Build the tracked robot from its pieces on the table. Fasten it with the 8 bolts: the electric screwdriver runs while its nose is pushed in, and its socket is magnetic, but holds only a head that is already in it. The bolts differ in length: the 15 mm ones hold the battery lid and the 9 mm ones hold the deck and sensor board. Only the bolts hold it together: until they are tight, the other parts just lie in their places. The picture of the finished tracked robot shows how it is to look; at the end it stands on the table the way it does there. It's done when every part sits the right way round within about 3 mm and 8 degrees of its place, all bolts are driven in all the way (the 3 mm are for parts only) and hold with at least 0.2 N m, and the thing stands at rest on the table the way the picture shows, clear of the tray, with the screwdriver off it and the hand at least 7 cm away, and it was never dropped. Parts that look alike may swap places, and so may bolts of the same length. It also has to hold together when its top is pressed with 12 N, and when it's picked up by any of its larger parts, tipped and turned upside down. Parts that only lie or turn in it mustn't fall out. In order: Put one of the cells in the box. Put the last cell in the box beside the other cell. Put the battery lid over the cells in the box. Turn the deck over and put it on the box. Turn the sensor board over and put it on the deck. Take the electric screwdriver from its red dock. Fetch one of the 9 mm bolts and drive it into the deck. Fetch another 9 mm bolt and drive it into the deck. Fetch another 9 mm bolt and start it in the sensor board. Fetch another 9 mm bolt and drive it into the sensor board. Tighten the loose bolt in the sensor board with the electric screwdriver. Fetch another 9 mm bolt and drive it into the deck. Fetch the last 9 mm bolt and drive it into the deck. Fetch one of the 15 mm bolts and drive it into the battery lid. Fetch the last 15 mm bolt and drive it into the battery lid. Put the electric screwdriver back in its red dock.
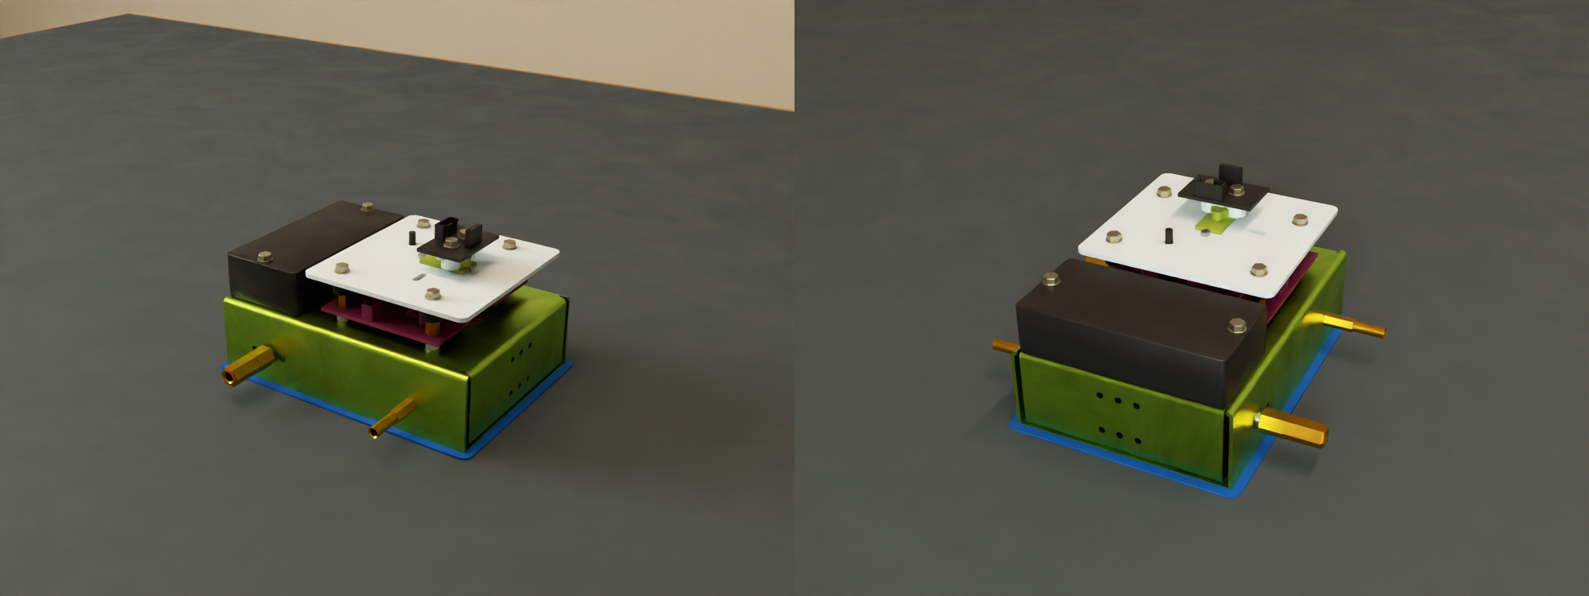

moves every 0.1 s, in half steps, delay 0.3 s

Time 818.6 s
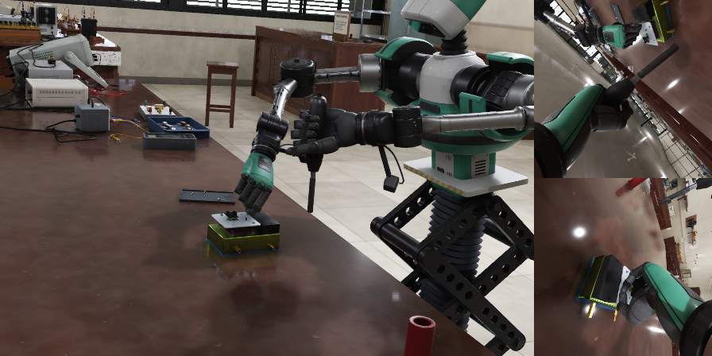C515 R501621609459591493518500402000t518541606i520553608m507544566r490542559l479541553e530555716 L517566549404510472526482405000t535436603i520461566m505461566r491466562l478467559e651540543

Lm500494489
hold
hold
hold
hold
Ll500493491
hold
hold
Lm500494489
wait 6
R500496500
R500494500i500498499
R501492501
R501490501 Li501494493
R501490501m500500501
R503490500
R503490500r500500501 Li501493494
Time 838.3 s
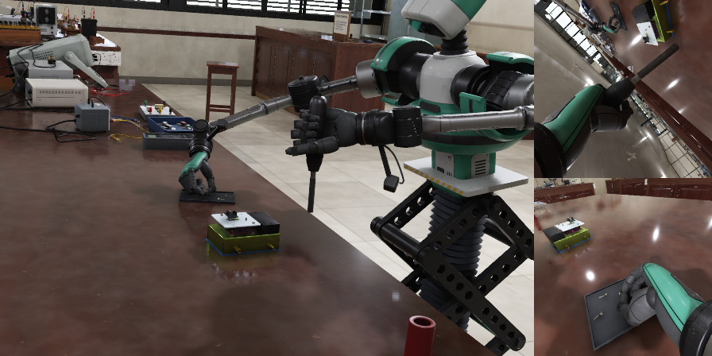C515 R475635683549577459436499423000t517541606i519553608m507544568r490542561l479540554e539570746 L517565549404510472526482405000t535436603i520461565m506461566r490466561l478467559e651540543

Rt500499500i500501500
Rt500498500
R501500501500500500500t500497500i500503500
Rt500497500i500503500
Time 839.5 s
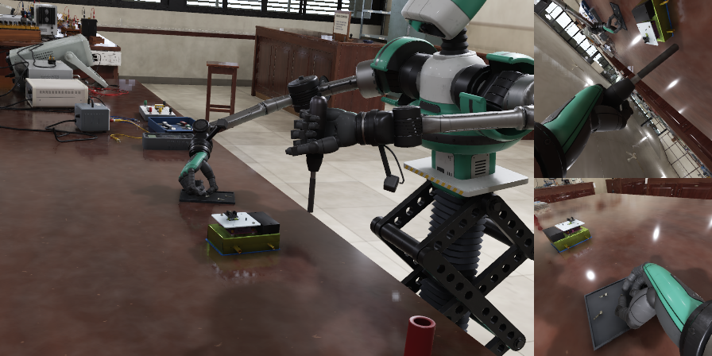C515 R475635684550577459437500423003t517534606i518560608m507544572r490540565l479539558e539570746 L517565549404510472526482405000t535436603i520461565m505461566r491466562l478467559e651540543

Rl500500501
Rl500500501
R500496500500500500500r500500499 Ll499493491
R499488501501500501500
R499480501505500506500
R497482503511500515500r500500499
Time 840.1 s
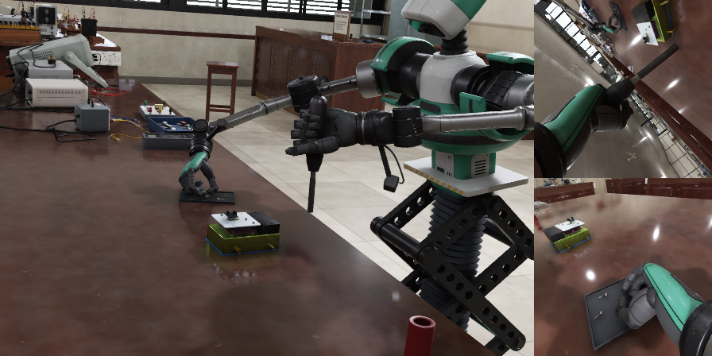C515 R475635684550577459437500423004t517533606i518560608m506543574r490540568l479539560e539570746 L517565549404510472526482405000t535436603i520461565m505461566r491466562l478467559e651540543

R496486504516500520500
R495490507519500523500 Lr498493493l500493491
R494488505520500525500 Li500493495
R497492506520500525500
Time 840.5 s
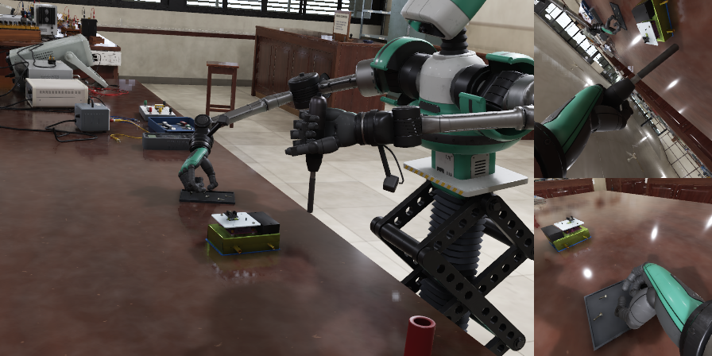C515 R474633684546581462437500423004t517533606i518560608m506543574r490540567l479539560e540567749 L517565549404510472525482405000t535436603i520461565m505461566r491466562l478468559e651540543

R498492504519500523500 Lm501494490r499493493
R498494504516500520500
R497494503511500515500
R499496501 Li501493494
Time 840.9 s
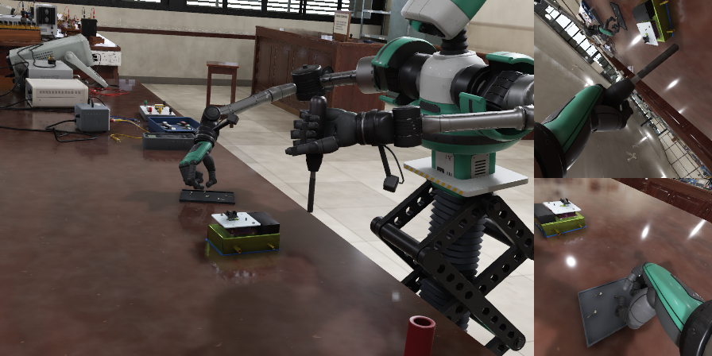C515 R473632685530592475437500423004t517533606i518560608m506543574r490540567l479539560e541562756 L517565549404510472526482405000t535436603i520460566m505461566r490466562l478467559e651540543

R500498503501500501500
Lm500494490
hold
R501500499
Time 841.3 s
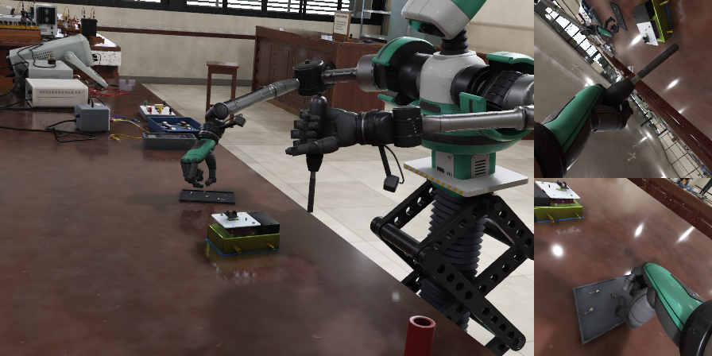C515 R472631686520596483436500423004t517533606i518560608m506543574r490540567l479539560e542559758 L517566549404510472526482405000t535436603i520460566m506461566r490466562l478467559e651540543

Lr500493493
Lm499494490l500492491
hold
hold
hold
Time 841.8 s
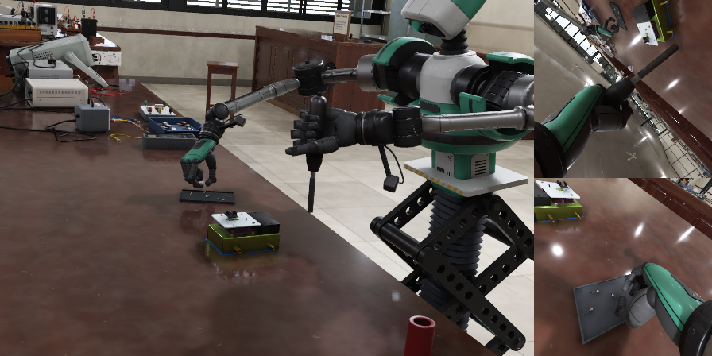C515 R472631686520596483436500423004t517533606i518560608m506543574r490540567l479539560e542559758 L517566549404510472526482405000t535436603i520460566m505461566r491465562l478467559e651540543

Lr499493493
hold
Ll500493491
hold
hold
hold
Lm500494489
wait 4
Ll499493491
hold
Lr498493492
hold
Ll500493491
Lm501494490
hold
Lr499493493
hold
hold
hold
Lm500494489r500493493
hold
hold
Lm499494490
hold
Li501493493
hold
hold
hold
Lr499493492
hold
Li500493494
hold
hold
Lr498493493
Lm500494489
hold
Ll500493490
Lr499493493
hold
Li501493494
hold
Lr500493493
hold
Lm501494490
hold
hold
hold
Lm500494490r499493493
hold
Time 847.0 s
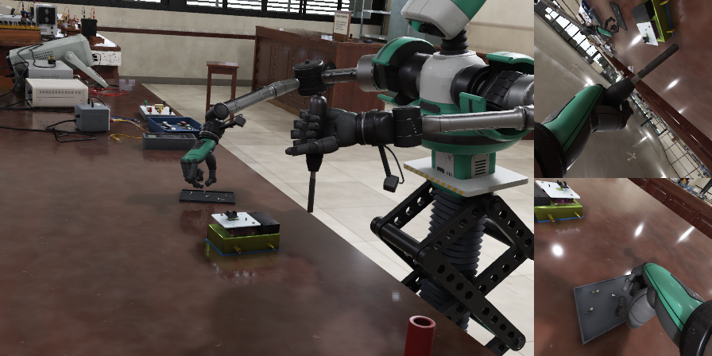C515 R472631686520596483436500423004t517533606i518560608m506543574r490540567l479539560e542559758 L517566549404510472526482405000t535436603i520461565m505461566r491466562l478467559e651540543

hold
Ll500492491
Lm499494490
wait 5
Ll500493491
Lr498493493
hold
Lm500494490
Lr499493493
hold
hold
hold
hold
Ll499493491
hold
hold
Lr500493493
hold
R499500501500496497500t500501500 Ll500493491
R494502503499490493500
R494504503499486490500i500499500l500500499
R494506503499484487500t501503499i501496499m500500499r500500498l500500498
R494502500499488490500t501507497i501493497m500500497r500500497l501500497 Lr499493493
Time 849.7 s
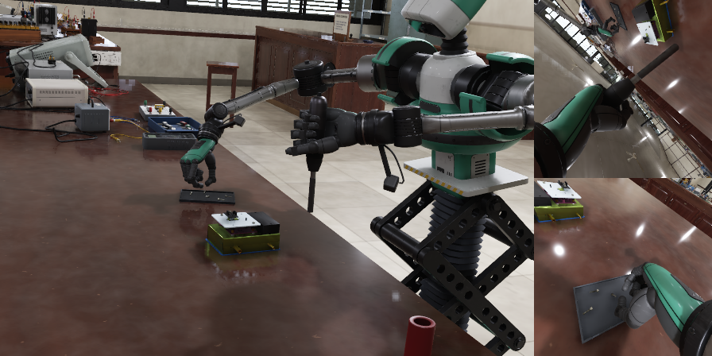C515 R471631687523596484439501421003t517534606i518560608m506543574r490540567l479539560e541560756 L517565549404510472526482405000t535436603i520461565m505461566r491466562l478467559e651540543

Rt501509496i501492496r500500497 Lm501494490
Rt500498501i499502501m500500502r500500501l500500501
Rt499495503m500500502
Rm500500502 Lm500494490
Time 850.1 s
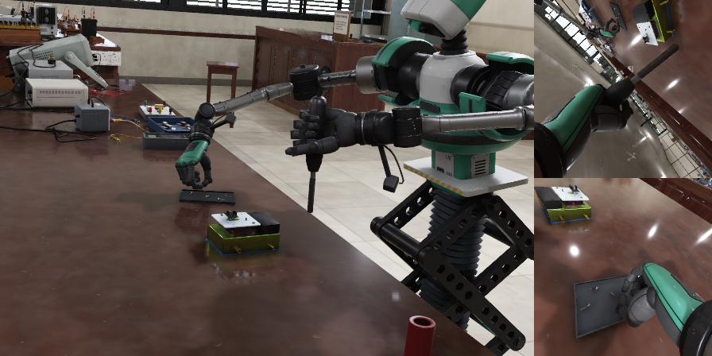C515 R471632687531594485446504416000t518538604i519555606m506543572r490540564l479539558e539562751 L517566549404510472526482405000t535436603i520461565m505461566r491466562l478467559e651540543

Rm500500501l500500501
Ll500492491
Li500493494
hold
hold
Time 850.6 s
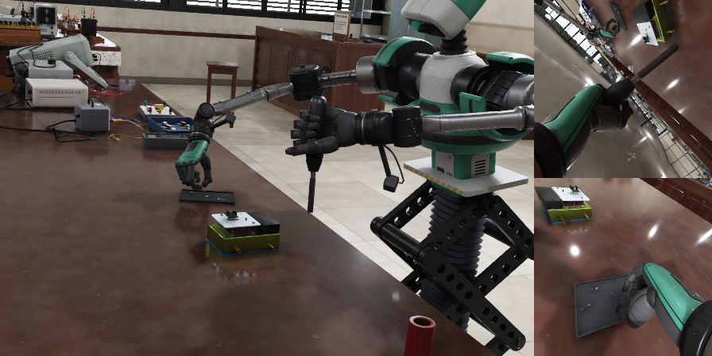C515 R471632687531594485446504416001t517535606i518559608m506543574r490540566l479539560e539562751 L517566549404510472526482405000t535436603i520461566m505461566r491466562l478467559e651540543

Lm499494490
hold
Lr498493493
Ll500493491
hold
hold
Lr499493493
Lm500494490
hold
hold
Lr500493493
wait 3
Li501493495
hold
Re503510500 Lm501494490l499493491
Re506522500 Li501493494
Re507530499
Re509530497 Ll500493491
Re509530497
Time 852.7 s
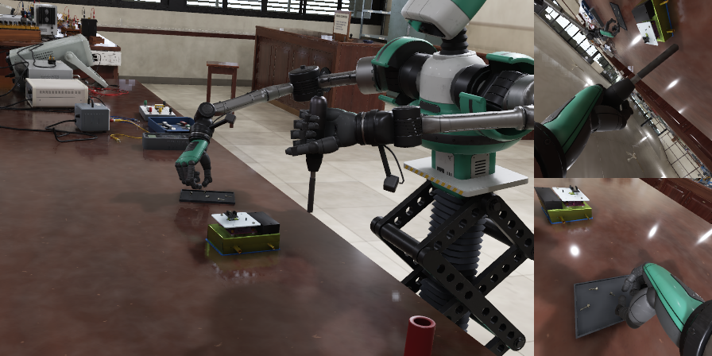C515 R471632687531594485446504416001t517535606i518559608m506543574r490540566l479539560e539563751 L517565549404510472526482405000t535436603i520460566m506461567r491466562l478467559e651540543

Re509530495
Re507532493 Lm500494490
Re507530490 Lr498493492
Re507528490 Lm499494490
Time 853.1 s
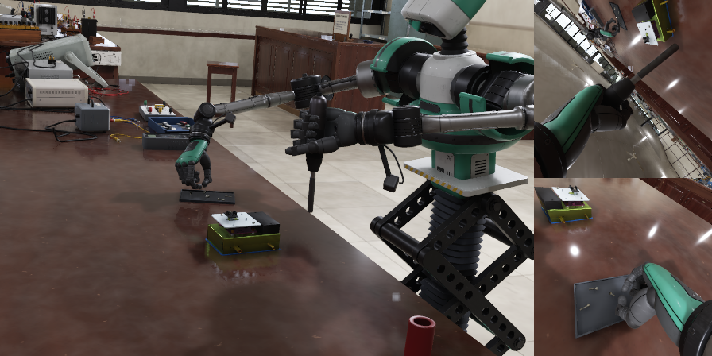C515 R471632687531594485446505416001t517535606i518559608m506543574r490540566l479539560e541569750 L517566549404510472526482405000t535436603i520460566m506461566r491466562l478467559e651540543

hold
R501500501
hold
Lr499493493
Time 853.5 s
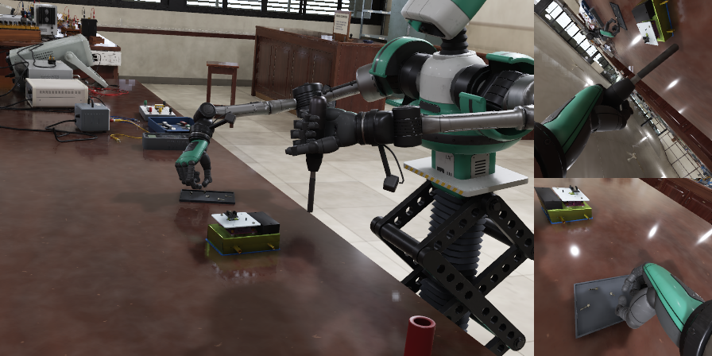C515 R471632687531594485446505416001t517535606i518559608m506543574r490540566l479539560e543576749 L517565549404510472526482405000t535436603i520460566m505461566r490466561l478467559e651540543

hold
hold
hold
hold
Li500493494r500493493
Lm500494489
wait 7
Lr499493493
hold
hold
hold
R501500499
R507502496500502500500
R509504495 Li501494493
R509506495500504500500 Lr498493492
R509506495
R510506496500504500500
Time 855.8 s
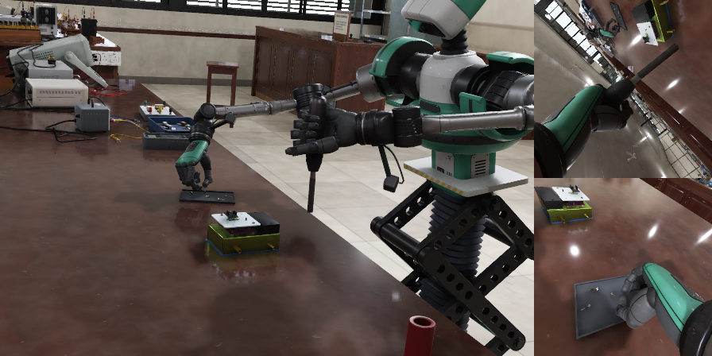C515 R471632686531594485445505416001t517535606i518559608m506543574r490540566l479539560e543576749 L517566549404510472526482405000t535436603i520460566m505461566r491466562l478467559e651540543

R507504496
R506506497500502500500 Li501493494r499493493
R504508496499502501500
R504510499
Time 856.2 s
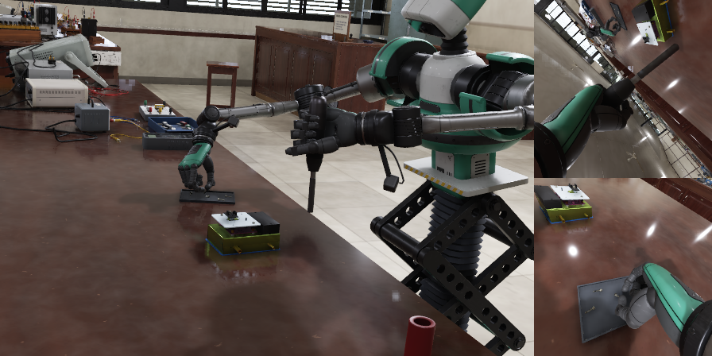C515 R473634685530594485443505418001t517535606i518559608m506543574r490540566l479539560e544576751 L517566549404510472525482405000t535436603i520461565m505461566r490466561l478467559e651540543

R503510500
R501510501
R500510500 Ll501493490
R500510500 Lr500493493
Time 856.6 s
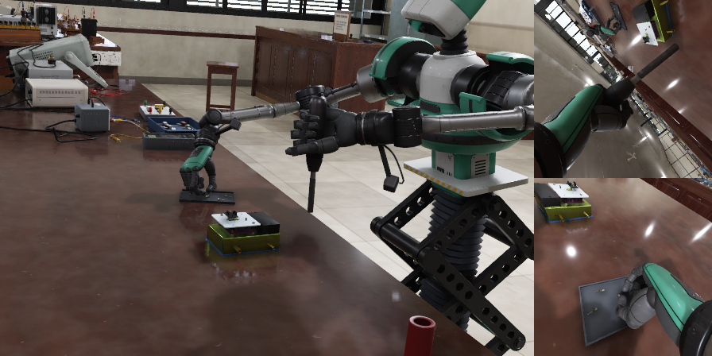C515 R474636684530594484442504419001t517535606i518559608m506543574r490540566l479539560e545578751 L517566549404510472525482405000t535436603i521461565m505461566r490466561l478467559e651540543

R500510500 Li500493494
R501498501i500501501 Ll500493491
hold
Ri500501501
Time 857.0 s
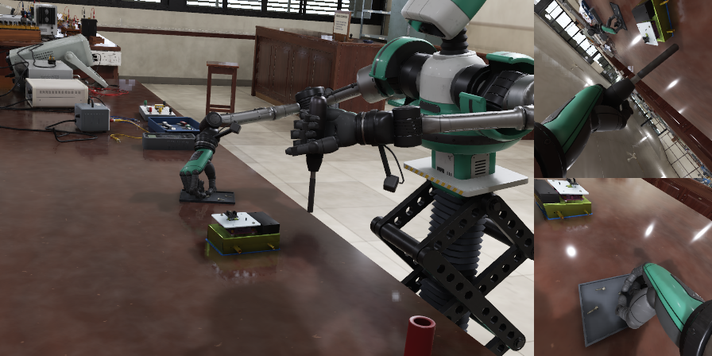C515 R474637684529594484442504419001t517535606i518558607m506543574r490540566l479539560e545578750 L517565549404510472526482405000t535436603i521461565m505461566r490466561l478467559e651540543

Lm501494490r499493493
hold
hold
Ri499501500 Lm500494490
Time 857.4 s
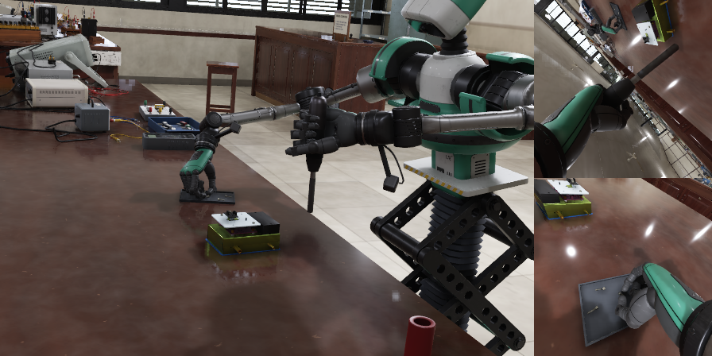C515 R474637684529594484442504419001t517535607i519559608m506543574r490540566l479539560e545578751 L517566549404510472526482405000t535436603i520461565m506461566r491466561l478467559e651540543

Rt500501499i500499499
R501502501t500503498i500497498m500500498r500500498l500500498
Rm500500497r500500497
Rm500500497r500500497l501500497 Ll499493491
R501502501i500499500m500500497r500500497l501501497
Rm500500497r500500497
Rm500500497l500501498 Lm499494490l500493492
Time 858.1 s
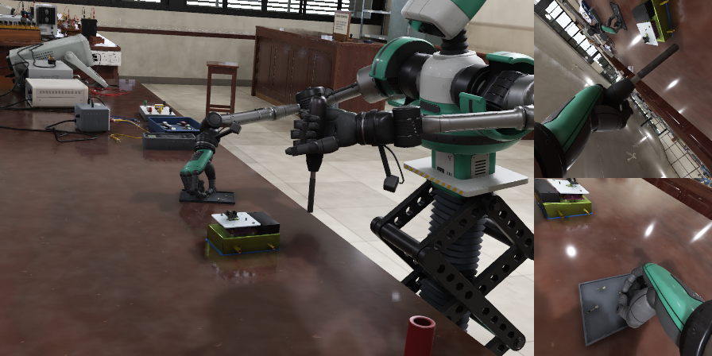C515 R474638685529594484442504419000t517538605i519556606m506543571r490540562l479539556e545578751 L517565549404510472526482405000t535436603i520461565m506461566r491466561l478468559e651540543

R500502500i500499501m500500497r500501498
Rt500501501m500501498l500501499
hold
Ri500499500m500501499r500501499
Rt500501500 Li501493494m500494490l500493491
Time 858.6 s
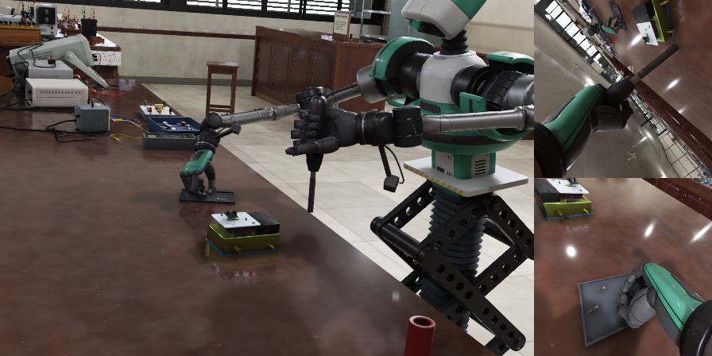C515 R474638684529594484442504419000t517538605i519555606m506543568r490541560l479540554e545578751 L517565549404510472526482405000t535436603i520461565m505461566r491466562l478467559e651540543

Rt500501500 Lr498493493
hold
Rt500501500
Lr499493493
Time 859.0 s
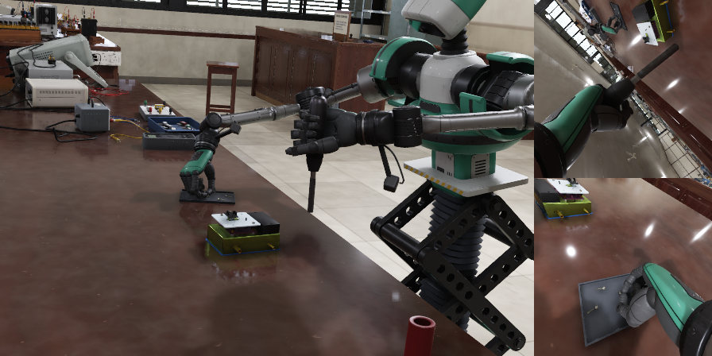C515 R474638684529594484442504419000t518539605i519554606m506544566r490542559l479541554e545578750 L517565549404510472526482405000t535436603i520461565m505461566r491466562l478467559e651540543

hold
hold
hold
hold
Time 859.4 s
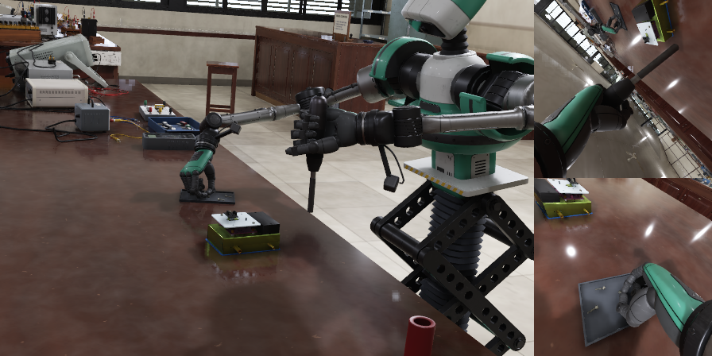C515 R474638684529594484442504419000t518540605i519554606m506544566r490542559l479541554e545578750 L517565549404510472526482405000t535436603i520461565m505461566r490466562l478467559e651540543

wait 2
R501496501
R503490503 Lr500493493
R501486501
R500482500m500500501
R500480500r500500501
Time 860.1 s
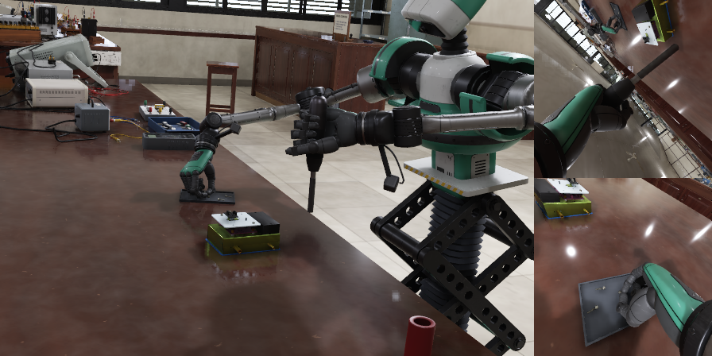C515 R474638685530594484442504419000t518540605i519554606m506544566r490542559l479541554e545578751 L517566549404510472526482405000t535436603i520461565m505461566r490466562l478467559e651540543

R500482500
hold
R500496503 Lr499493493
R500498503
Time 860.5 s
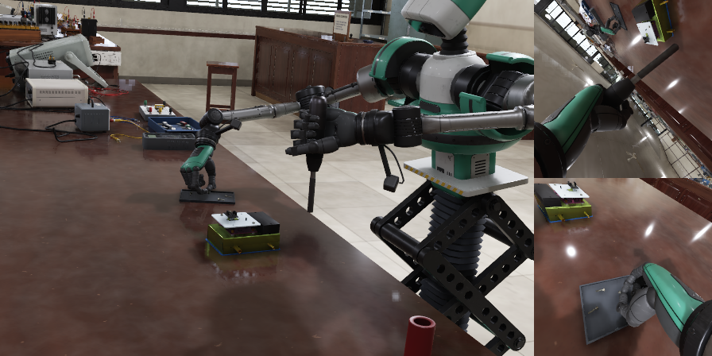C515 R474634685529594484442504419000t518540605i519554606m506544567r490542559l479541554e545577752 L517565549404510472526482405000t535436603i520460565m505461566r491466562l478467559e651540543

Lm501494490
hold
R501500499
R501506499 Lm500494490
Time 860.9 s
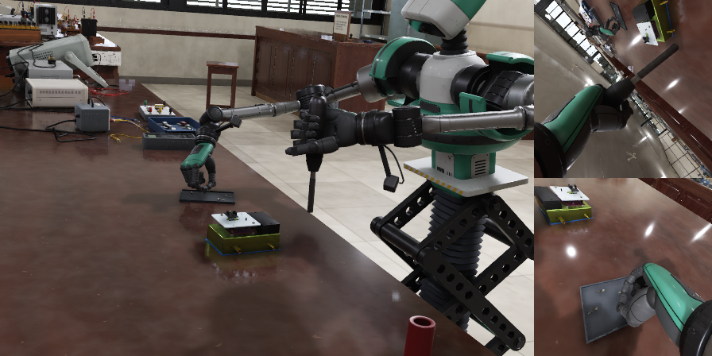C515 R474633685530594484442504419000t518540605i519554606m506544567r490542560l479541554e545577752 L517566549404510472526482405000t535436603i520460565m505461566r491466562l478467559e651540543

R501510499
R500510500501502499500
R500510500
R500508500
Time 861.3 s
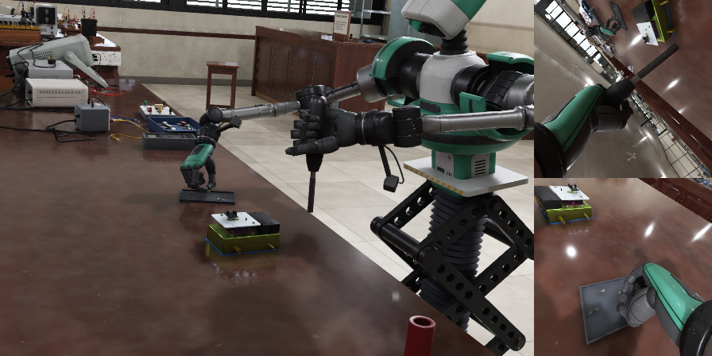C515 R474634685530594484442504419000t518540605i519554606m506544567r490542560l479541554e545577752 L517565549404510472526482405000t535436603i520460565m506461566r491466562l478467559e651540543

R501508501
R501508501 Lm499494490
R500508500
R501508499 Li500493494
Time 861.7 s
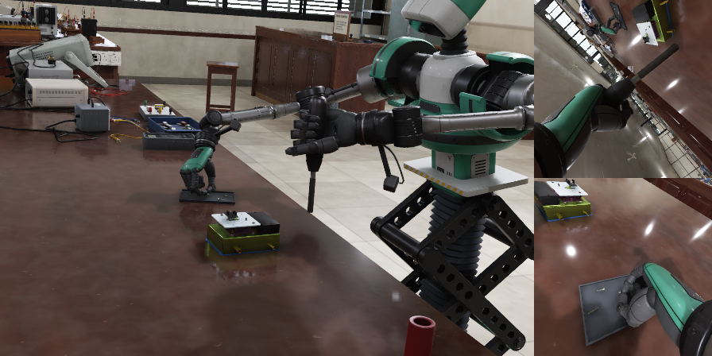C515 R474636685530594484441505419000t518540605i519554606m506544567r490542560l479541554e545578751 L517566549404510472526482405000t535436603i520460565m506461566r491466562l478467559e651540543

R501506499 Lr498493493
R500498500i500499501
R501498501
L500498500r499493493
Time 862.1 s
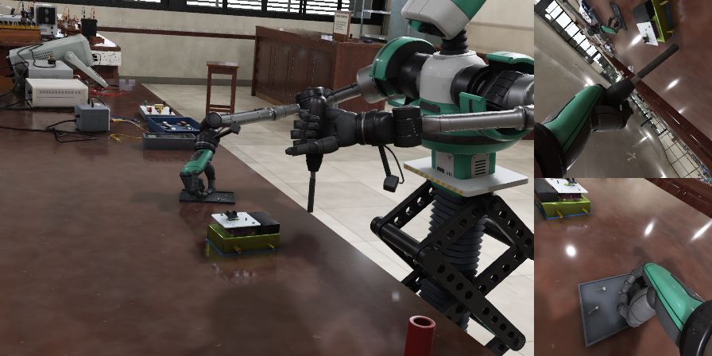C515 R474638684530594484441505419000t518540605i519554606m506544567r490542560l479541554e545578750 L517565549404510472526482405000t535436603i520460566m505461566r491466562l478467559e651540543

Rt500501500 Lm500494490
hold
hold
Ri500499500
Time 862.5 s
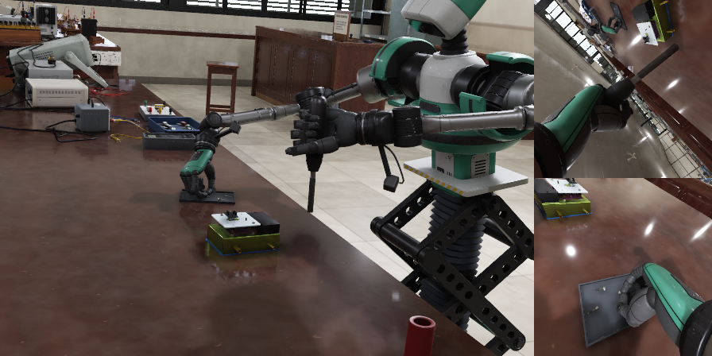C515 R474638684530594484441505419000t518540605i519553607m506544567r490542560l479541554e545578751 L517565549404510472526482405000t535436603i520460566m505461566r490466562l478467559e651540543

hold
Rt500500499i500500499 Lr500493493
Rt500499500i500501500 Li501493494
Rt500498500i500502500
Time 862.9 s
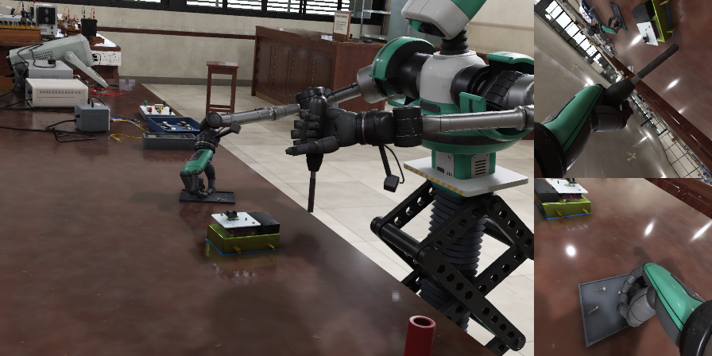C515 R474637684530594484441505419000t518540605i519553607m506544567r490542560l479541554e545578751 L517565549404510472526482405000t535436603i520460566m505461566r490466562l478467559e651540543

Rt500497500i500503500 Lm501494490
Rt500496500i499504500 Ll500493490
Ri499505500
Ri499504501
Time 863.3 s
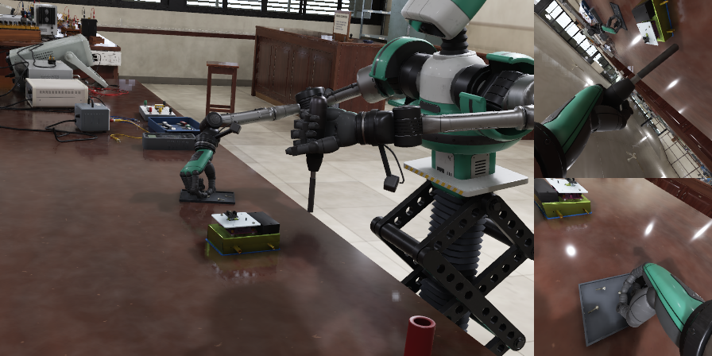C515 R474638685530594484441505419000t518538605i519555607m506544567r490542560l479541554e545578751 L517565549404510472526482405000t535436603i520460566m505461566r491466562l478467559e651540543

Lr499493493
Lm500494490
Ri500502501 Ll500493491
hold
Lm499494490
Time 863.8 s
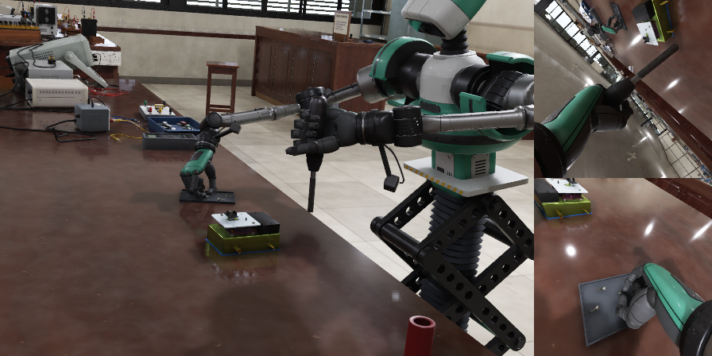C515 R474638685530594484441505419002t517535605i519559607m506544567r490542560l479541554e545578751 L517565549404510472526482405000t535436603i520460566m506461566r491466562l478467559e651540543

hold
Ri499501501
Ri499500501
R499494501
R496486504t500499501i499502501m500499507r500498506l500498506
R491480505i500500501
R490478507
R490480510t500502500i500497499m500500501r500500501l500500501 Lr498493493
R490484510t500500501i500499499m500500501
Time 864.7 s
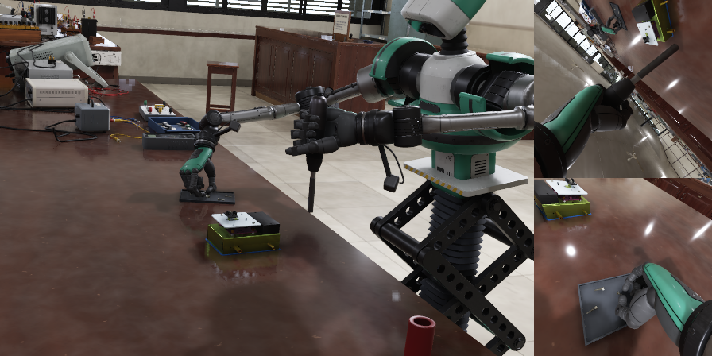C515 R473636685530594484441505419002t517535606i518561608m506543571r490541563l479539557e545578751 L517565549404510472525482405000t535436603i520460566m505461566r491466562l478467559e651540543

R494490508
Rt500499500 Lm500494489
hold
Lr499493493
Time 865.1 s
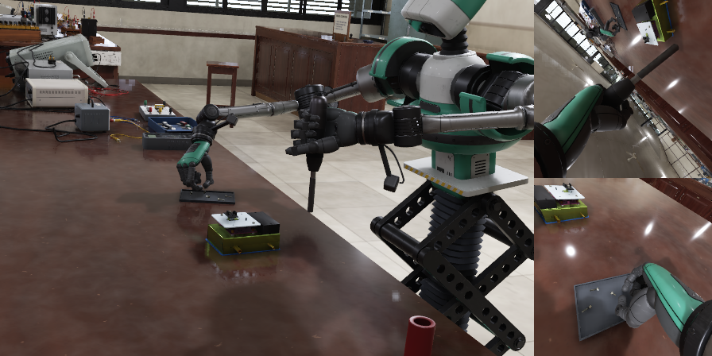C515 R471632687530594484441505419001t517535606i518559608m506543574r490540566l479539560e544576750 L517565549404510472526482405000t535436603i520460566m505461566r490466562l478467559e651540543

R500498500
hold
Lr500493493
hold
hold
Lm501494490
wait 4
Lm500494490
hold
hold
Lm499494489r499493492
hold
hold
hold
Ll499493492
Lr498493493
hold
hold
Ll500493491
